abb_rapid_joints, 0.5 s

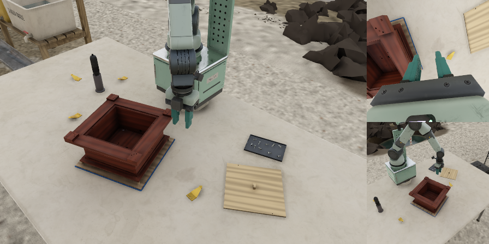R joints -35 31 8 117 -8 33 33, 316 253 960, 0 0 -100, -28 96 0, 36. Camera 862 762 1583, -56 -52 -64, -68 73 0
MoveAbsJ [-35.5,30.8,8.0,116.8,-8.0,33.0,32.6], vmax, fine, tool0;
g_MoveTo 36.0;

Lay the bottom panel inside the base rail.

MoveAbsJ [-48.0,42.6,7.8,104.7,-9.7,33.2,39.9], vmax, fine, tool0;
